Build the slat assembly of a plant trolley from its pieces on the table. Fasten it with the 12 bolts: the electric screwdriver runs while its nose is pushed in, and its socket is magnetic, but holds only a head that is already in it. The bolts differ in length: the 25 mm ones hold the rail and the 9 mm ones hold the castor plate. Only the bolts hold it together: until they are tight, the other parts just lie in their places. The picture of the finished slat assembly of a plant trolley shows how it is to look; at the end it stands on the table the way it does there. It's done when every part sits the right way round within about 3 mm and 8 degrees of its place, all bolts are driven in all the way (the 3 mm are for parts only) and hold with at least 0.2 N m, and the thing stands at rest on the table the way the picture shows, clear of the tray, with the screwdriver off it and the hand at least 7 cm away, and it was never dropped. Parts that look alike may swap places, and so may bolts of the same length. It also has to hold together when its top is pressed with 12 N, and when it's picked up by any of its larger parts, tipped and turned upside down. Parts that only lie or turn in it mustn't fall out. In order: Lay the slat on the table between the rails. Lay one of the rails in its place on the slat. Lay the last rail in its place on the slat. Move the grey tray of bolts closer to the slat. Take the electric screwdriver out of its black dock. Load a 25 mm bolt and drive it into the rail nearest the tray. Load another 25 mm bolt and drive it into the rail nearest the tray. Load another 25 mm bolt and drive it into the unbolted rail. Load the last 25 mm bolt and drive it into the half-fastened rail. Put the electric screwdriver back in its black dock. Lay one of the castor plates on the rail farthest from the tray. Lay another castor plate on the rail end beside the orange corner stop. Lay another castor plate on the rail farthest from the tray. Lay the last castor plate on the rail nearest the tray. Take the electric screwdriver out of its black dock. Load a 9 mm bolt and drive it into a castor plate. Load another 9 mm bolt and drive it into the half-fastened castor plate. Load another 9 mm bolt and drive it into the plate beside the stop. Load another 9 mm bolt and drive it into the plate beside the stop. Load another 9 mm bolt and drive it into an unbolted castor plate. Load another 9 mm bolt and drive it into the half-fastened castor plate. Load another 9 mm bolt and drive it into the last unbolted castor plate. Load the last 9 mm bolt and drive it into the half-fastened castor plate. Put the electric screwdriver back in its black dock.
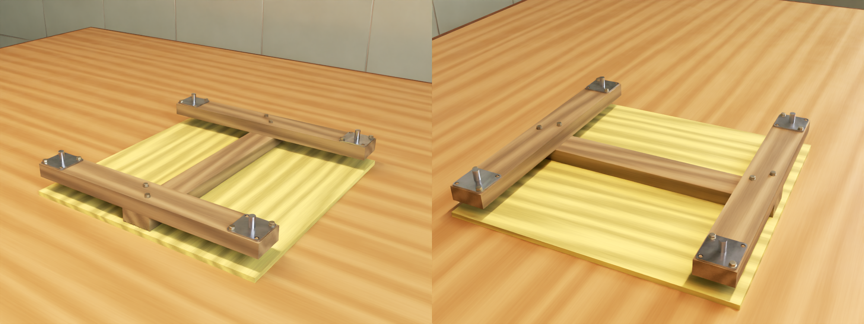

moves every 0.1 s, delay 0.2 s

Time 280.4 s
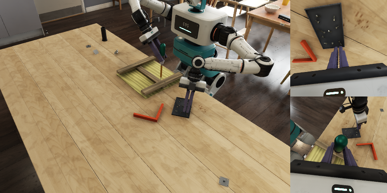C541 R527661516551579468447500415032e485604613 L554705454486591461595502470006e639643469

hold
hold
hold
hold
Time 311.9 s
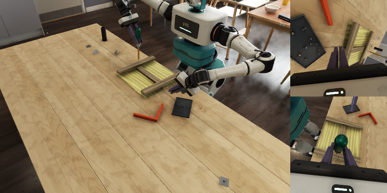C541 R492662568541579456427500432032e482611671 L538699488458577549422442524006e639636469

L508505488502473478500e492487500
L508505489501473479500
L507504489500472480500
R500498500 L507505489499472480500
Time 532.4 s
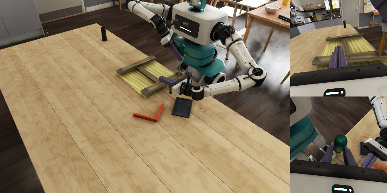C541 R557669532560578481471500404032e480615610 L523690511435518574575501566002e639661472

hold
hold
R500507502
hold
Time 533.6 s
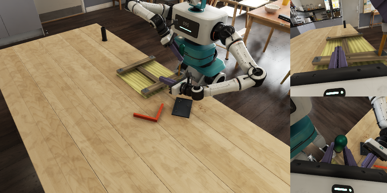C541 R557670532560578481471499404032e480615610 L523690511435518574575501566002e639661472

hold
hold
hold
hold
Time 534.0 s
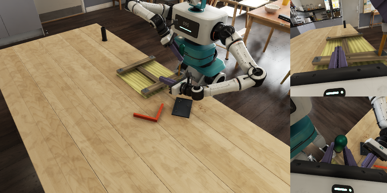C541 R557670532560578481471499404032e480615610 L523690511435518574575501566002e639661472

hold
hold
hold
R500506501
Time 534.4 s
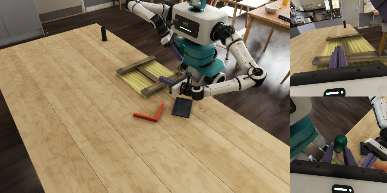C541 R557670532560578481471499404032e480615610 L523690511435518574575501566002e639661472

R500503501501498501500
R501500501501497501500
R501498501501497501500
R501497501501497500500
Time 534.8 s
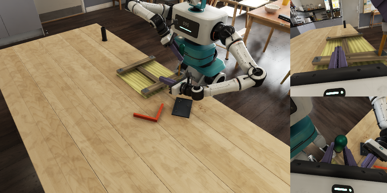C541 R557669532560578482472499404032e480615610 L523690510435518574575501566002e639661472

R500497501
R501495501
R501494500
R500496500
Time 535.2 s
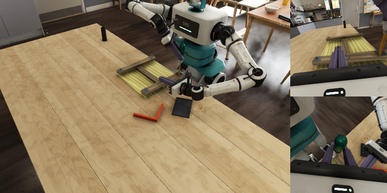C541 R557668532560578484475500403032e480615609 L523690510435518574575501566002e639661472

R500498500
hold
hold
hold
hold
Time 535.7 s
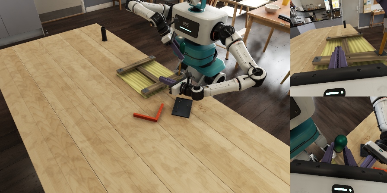C541 R557667532560578485475500403032e481615608 L523690510435518574575501566002e639661472

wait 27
R499498499
R498495498500502501500
R496490496500504501500
R487483490500508501500
R477478482500512500500
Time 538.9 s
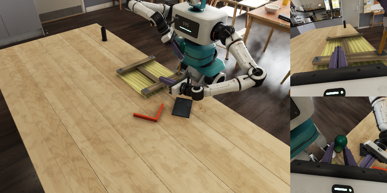C541 R557666532559579484473500404032e481614608 L523690510435518574575501566002e639661472

R468474475500516500500
R461472471500519501500
R458474469500521501500
R459480470499520500500
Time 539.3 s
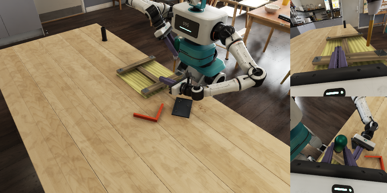C541 R545655523554579472454500411032e482609611 L523690510435518574575501566002e639661472

R465489474499517499500
R474497480499514499500
R485503488499509500500
R493506496499504500500
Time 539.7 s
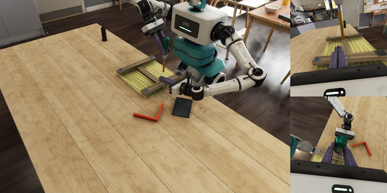C541 R528649510544579457429501429032e484604612 L523690510435518574575501566002e639661472

R498504499
hold
hold
hold
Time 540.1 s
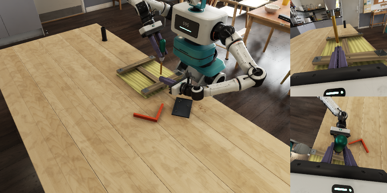C541 R526651508542578455427500432032e483605613 L523690510435518574575501566002e639661472

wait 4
R500501500
R500504500
R499506500
R498505500
R499505500
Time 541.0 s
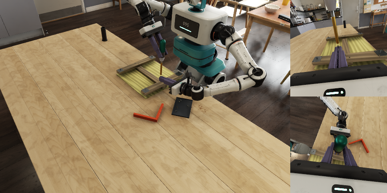C541 R526652508542578455427500432032e483606612 L523690510435518574575501566002e639661472

R500505501
R500505501
R499506502
R499506501
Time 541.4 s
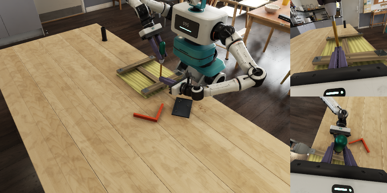C541 R525654508542578454427500432032e482607613 L523690510435518574575500566002e639661472

R500506501
R500505500 L500496501503500502500
R500505500 L499496501505500504500
R500505500 L499497500506500505500
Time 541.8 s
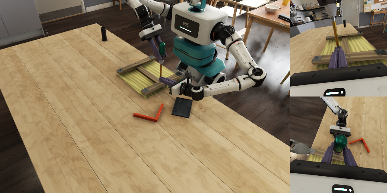C541 R525655508543578454427500432032e482607613 L523691510436519574575500566002e639661472

R500505500 L499497501506500506500
L499497501506500506500
L499497501506500505500
L500497500504500504500
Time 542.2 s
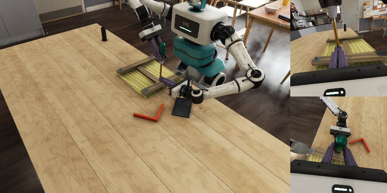C541 R525656508543578454427500432032e482607613 L523690511435510575576500566002e638664473

R501505501
R501503501
R501500501
R501499500
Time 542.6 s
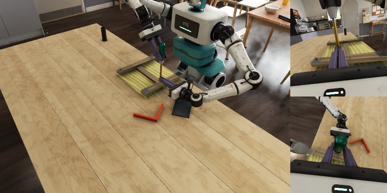C541 R525656508543578454427500432032e482607613 L523690511435503576576500565003e638667474

R501499500
R501499500
hold
hold
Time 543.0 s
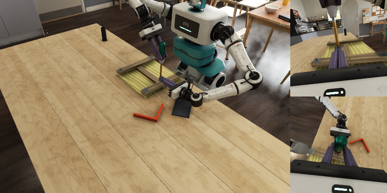C541 R526654508542578454427499432032e482606613 L523690511435502576576501565002e638667474

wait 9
L500500500500500500514
L500500500500500500511
hold
hold
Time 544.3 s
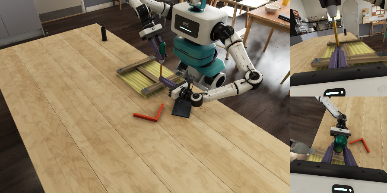C541 R526655508542578454427499432032e482606613 L523690511435503576576501565002e638667474

L500499501
hold
hold
hold
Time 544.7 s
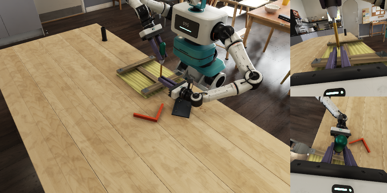C541 R526655508542578455427500432032e482607612 L523690511435502576576501565013e638667474

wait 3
R495499501 L501501498499500499500
R488500502 L503501495497499499500
R476503496 L506502491492499497500
R465507486 L508504487485498495500
R462512480 L510508483477497492500
